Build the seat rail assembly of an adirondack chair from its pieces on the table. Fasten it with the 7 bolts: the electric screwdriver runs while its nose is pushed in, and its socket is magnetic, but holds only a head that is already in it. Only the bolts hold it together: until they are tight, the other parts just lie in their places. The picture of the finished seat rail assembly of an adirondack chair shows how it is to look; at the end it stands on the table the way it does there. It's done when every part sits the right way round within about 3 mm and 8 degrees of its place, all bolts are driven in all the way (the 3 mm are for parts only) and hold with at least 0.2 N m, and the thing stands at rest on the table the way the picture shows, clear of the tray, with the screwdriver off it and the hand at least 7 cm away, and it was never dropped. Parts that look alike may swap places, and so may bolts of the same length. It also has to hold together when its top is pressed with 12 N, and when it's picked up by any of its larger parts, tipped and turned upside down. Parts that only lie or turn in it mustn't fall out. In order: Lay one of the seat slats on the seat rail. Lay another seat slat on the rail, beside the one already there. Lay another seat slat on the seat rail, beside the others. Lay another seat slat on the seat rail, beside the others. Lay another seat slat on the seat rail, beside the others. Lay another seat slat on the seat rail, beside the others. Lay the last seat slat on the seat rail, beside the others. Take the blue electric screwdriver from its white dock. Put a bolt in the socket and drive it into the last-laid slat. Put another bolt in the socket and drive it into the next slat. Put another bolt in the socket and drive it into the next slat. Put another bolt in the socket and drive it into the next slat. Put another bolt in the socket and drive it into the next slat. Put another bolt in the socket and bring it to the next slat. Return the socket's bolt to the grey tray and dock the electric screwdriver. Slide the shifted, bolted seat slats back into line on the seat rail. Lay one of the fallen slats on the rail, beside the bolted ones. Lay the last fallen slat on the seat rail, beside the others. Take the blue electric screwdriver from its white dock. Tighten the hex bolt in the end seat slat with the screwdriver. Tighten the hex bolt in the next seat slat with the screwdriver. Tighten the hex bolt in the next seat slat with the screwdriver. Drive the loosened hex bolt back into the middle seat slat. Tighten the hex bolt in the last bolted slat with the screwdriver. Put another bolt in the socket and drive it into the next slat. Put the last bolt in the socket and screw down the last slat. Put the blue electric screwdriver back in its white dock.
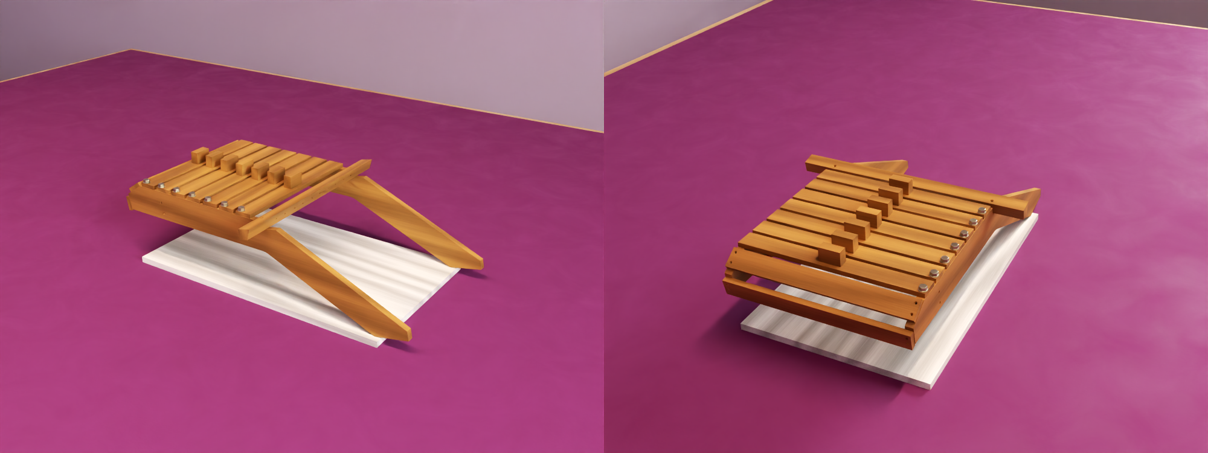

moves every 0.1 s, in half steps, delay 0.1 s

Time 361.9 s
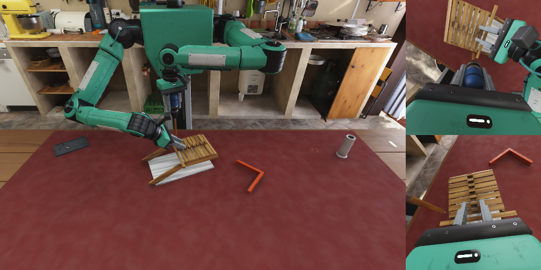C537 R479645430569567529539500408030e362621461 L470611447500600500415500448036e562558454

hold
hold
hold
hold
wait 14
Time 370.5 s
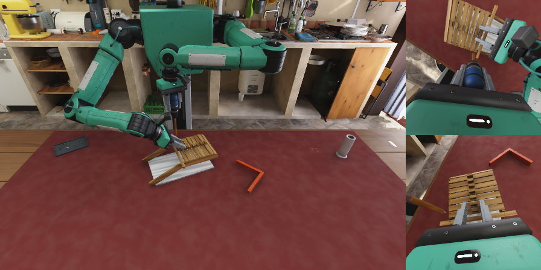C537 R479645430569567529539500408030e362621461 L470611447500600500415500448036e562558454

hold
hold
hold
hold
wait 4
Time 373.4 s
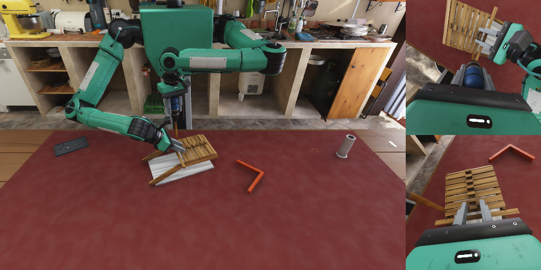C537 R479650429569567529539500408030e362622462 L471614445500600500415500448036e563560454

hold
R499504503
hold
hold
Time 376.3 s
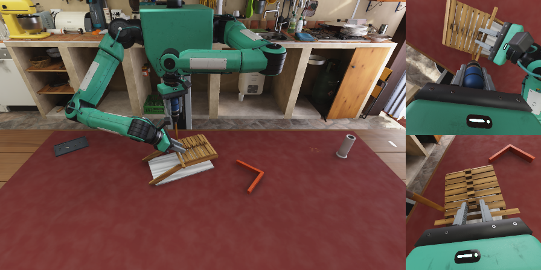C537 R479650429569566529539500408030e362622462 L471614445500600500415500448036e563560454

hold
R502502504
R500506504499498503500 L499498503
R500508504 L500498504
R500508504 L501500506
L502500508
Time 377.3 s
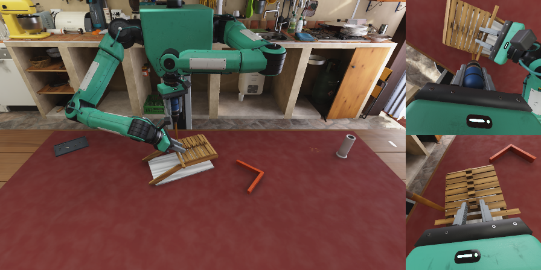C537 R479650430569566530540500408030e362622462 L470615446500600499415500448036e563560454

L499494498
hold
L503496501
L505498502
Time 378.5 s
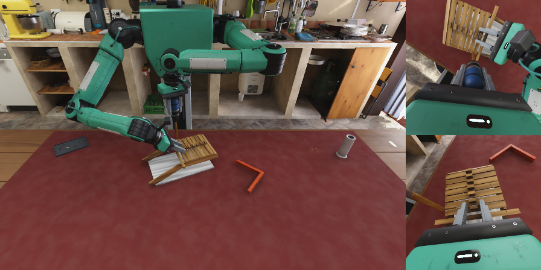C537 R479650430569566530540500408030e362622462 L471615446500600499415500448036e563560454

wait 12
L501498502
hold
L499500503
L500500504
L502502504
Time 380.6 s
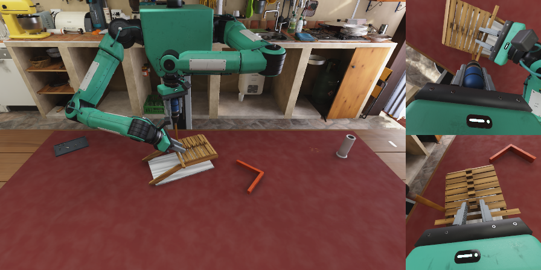C537 R479650430569566530540500408030e362622462 L471616446500600499415500448036e563561454

hold
hold
hold
hold
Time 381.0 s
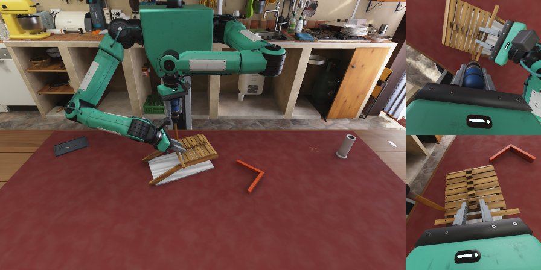C537 R479650430569566530540500408030e362622462 L471616446500600500415500448036e563561454

hold
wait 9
L501494502
R502500504499502503500
R504500503 L500496504
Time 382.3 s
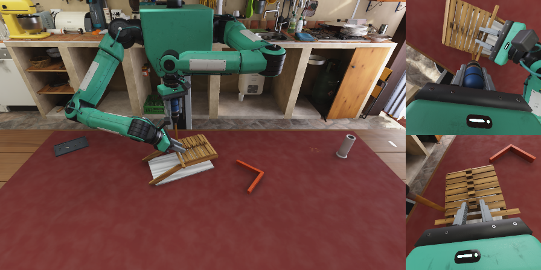C537 R479650430569566530540500408030e362622462 L470616446500600500415500448036e563561454

hold
L502496504
L502494504
L502496504
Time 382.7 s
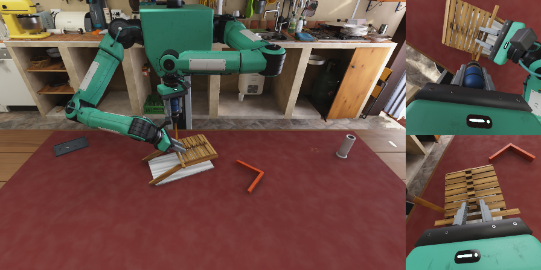C537 R479650430568567529539500408030e362622462 L470616446500600499415500448036e563561454

R502502504
R500504504
R499506503
L501496502
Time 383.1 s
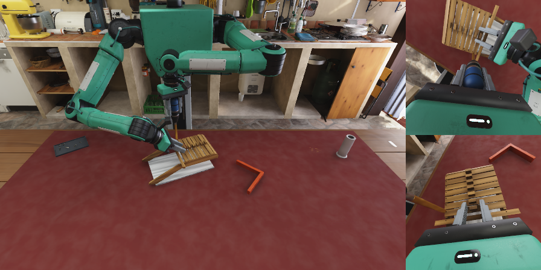C537 R479650430569567529539500408030e362622462 L470616446500600499415500448036e563561454

hold
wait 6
L501498502
L501500502
L501502502
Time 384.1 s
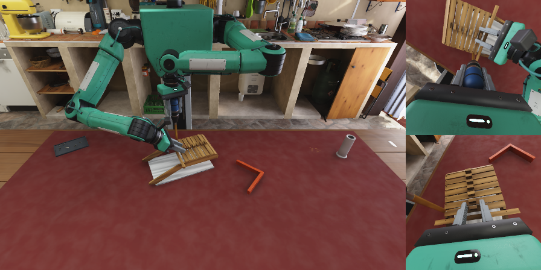C537 R479650430569567529539500408030e362622462 L470616446500600499415500448036e563561454

hold
L501500502
R501498502500500500500 L501496502
hold
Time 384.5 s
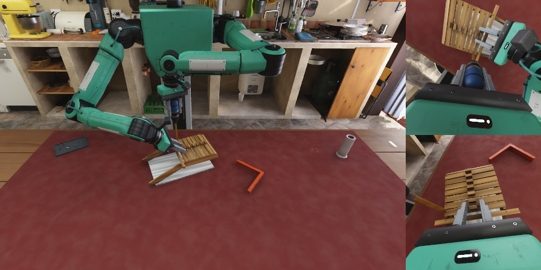C537 R479650430569566529539500408030e362622462 L470616446500600499415500448036e563561454

hold
hold
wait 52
R501500502 L500498504
R501504502
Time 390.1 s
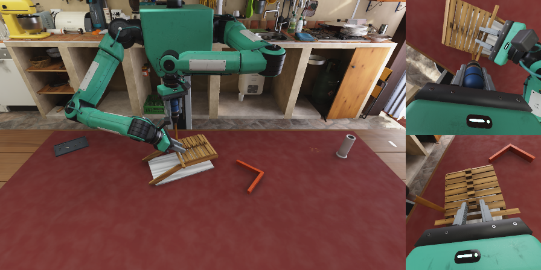C537 R479650429569566529539500408030e362622462 L470616446500600500415500448036e563561454

R500506504 L500500504
R498508505499498503500 L501502502
R500508504 L501506502
L500508500
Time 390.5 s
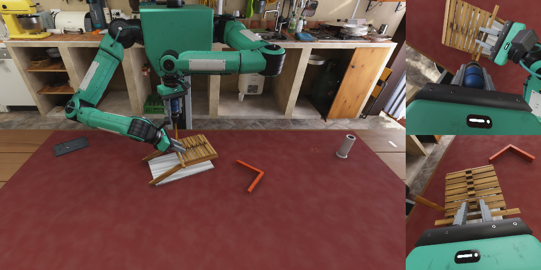C537 R478650430569567529540500408030e362622462 L470616446501600499415500448036e562561454

L500510500
L502510499
hold
L503508501
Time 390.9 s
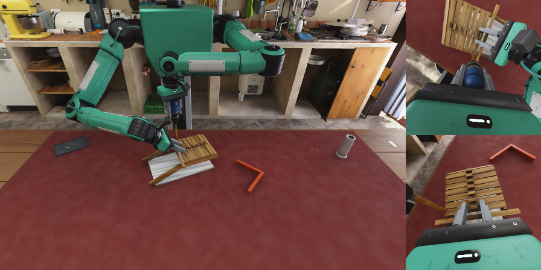C537 R479650430569567529540500408030e362622462 L470617446501600500415500448036e563562454

hold
L501508502
hold
R501508502499500503470 L501510502
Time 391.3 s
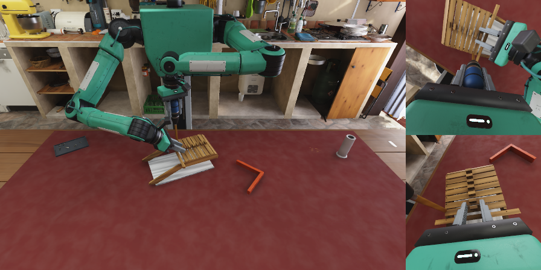C537 R479650430569567530540500408030e362622462 L470617446500600499415500448036e563562454

hold
L501510502
hold
hold
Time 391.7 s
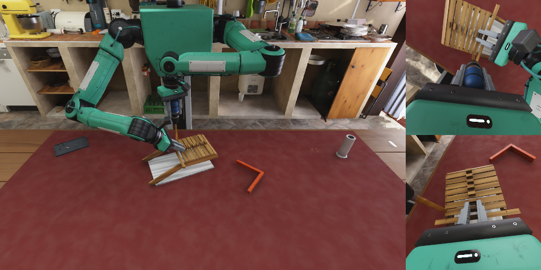C537 R479650430568567529540500408016e362622462 L470617446501600499415500448036e562562454

hold
L499510503
hold
hold
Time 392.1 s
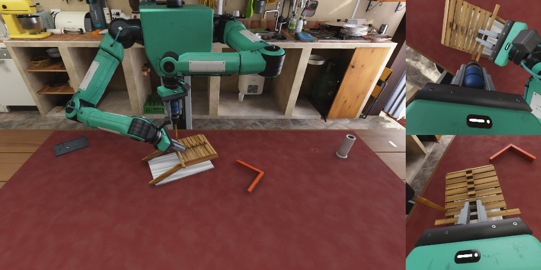C537 R479650430568567529540500408016e362622462 L470618446501600499415500448036e562562454

R502510504 L501510502
R502512504
R501514502 L501510502
hold
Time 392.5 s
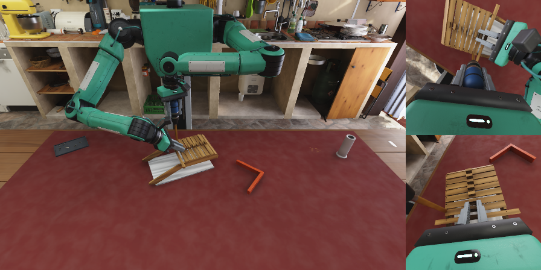C537 R479650430568567529540500408016e362622462 L470618446501600499415500448036e562562454

L501510502
R501516502
L501510502
hold
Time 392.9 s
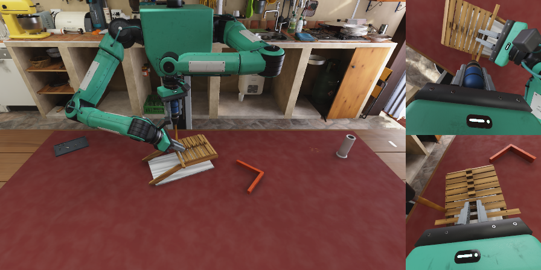C537 R479650430569567530540500408016e362622462 L470618446501600499415500448036e562562454

L501510502
hold
L501512502
hold
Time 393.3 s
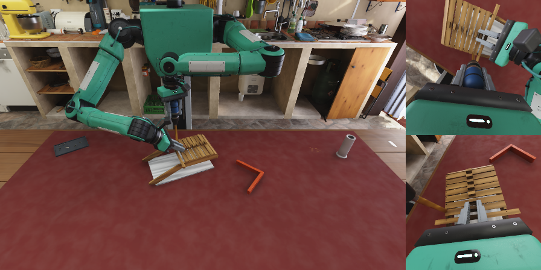C537 R479650430569567530540500408016e362622462 L470618446501600499415500448036e562562454

hold
hold
hold
hold
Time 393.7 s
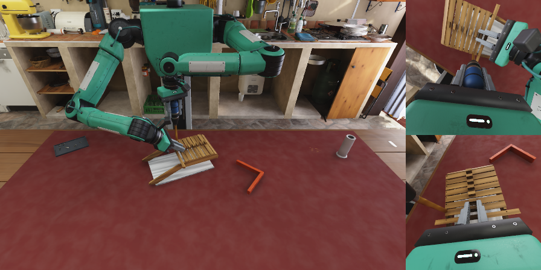C537 R479650430569567530540500408016e362622462 L470618446501600499415500448036e562562454

hold
hold
hold
hold
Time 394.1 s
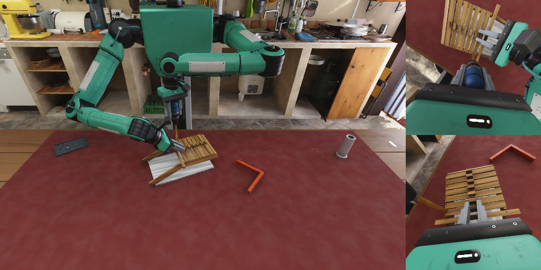C537 R479650430569567530540500408016e362622462 L470618446501600499415500447036e562562454

hold
hold
hold
hold
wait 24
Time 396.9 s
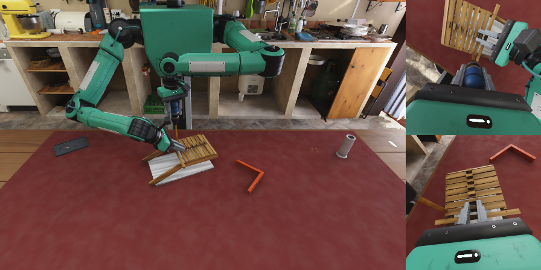C537 R479650430569567530540500408016e362622462 L470618446501600499415500448036e562562454

hold
hold
hold
hold
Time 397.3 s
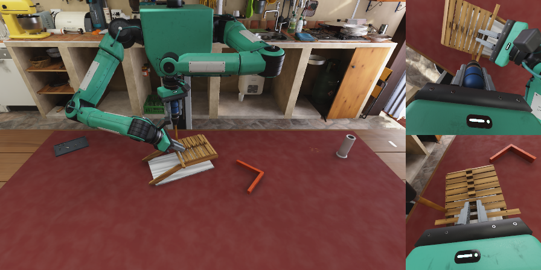C537 R479650430569566530540500408016e362622462 L470618446501600499415500448036e562562454

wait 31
R501516502499502503515
R501516502499502503513 L501508502
R501516502 L500506500
L500502500
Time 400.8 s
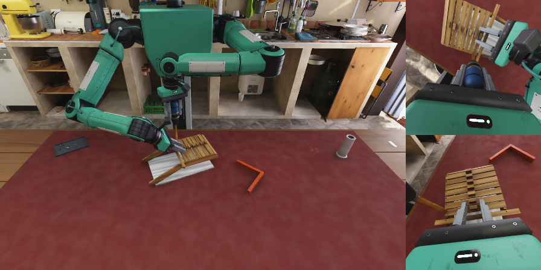C537 R479650430569566529539500408029e362622462 L470618446501600499415500448036e562562454

L501498502
R500514504 L501494502
L501490502
L501486502
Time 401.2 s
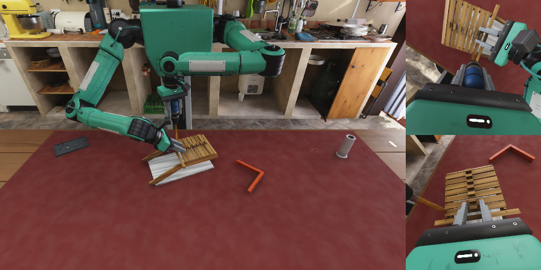C537 R479650430569566529539500408029e362622462 L470617446500600499415500448036e563562454

R500512504 L501478502
R500510504 L501474502
R502508504 L504472503
R502500504 L504470503
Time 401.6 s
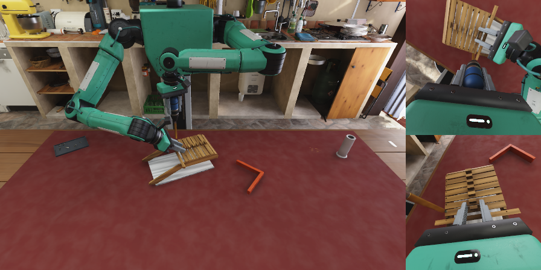C537 R479650430569567529539500408029e362622462 L470613446500600500415500448036e563559454

R500490504 L501472502
R495474503 L499478503
R487460502498498501500 L500484504
R472458502496498502500 L502490504
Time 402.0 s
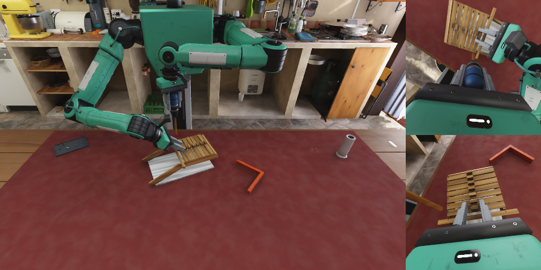C537 R477646430568567529540500408029e360620461 L470608446500600500415500448036e563557454

R455464504494496505500
R435482509491494509500
R418498515489492510500
R403510520486490511500
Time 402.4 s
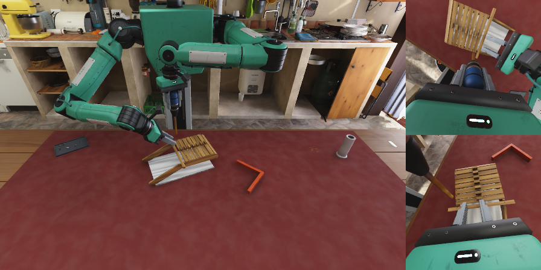C537 R464641431563573527543496410029e350613463 L470608446500600500415500448036e563557454

R396516524484488512500
R392518525485488514500
R390518526485488514480
R392518525485488514500
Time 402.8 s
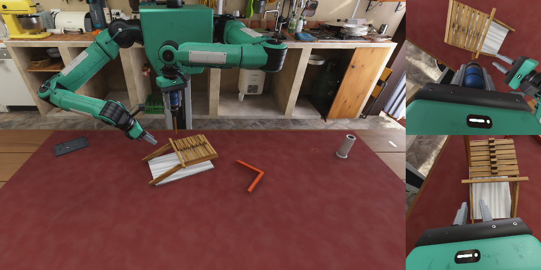C537 R441645436554581523551490415029e332600472 L470608446500600500415500448036e563557454

R394518524485488516500
R394516524485488516500
R391512528485486516500
R390514529487486515500 L502496504
